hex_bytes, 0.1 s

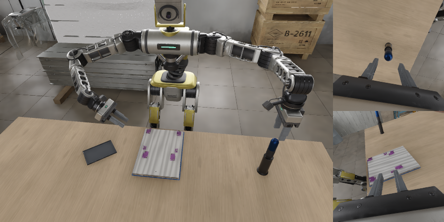R -222 674 747, 80 54 -25, -30 0 -95, 30. L 409 580 572, 0 100 0, 13 0 99, 56. Base. Camera 1590, -2 63 77, 100 3 0

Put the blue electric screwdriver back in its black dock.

done
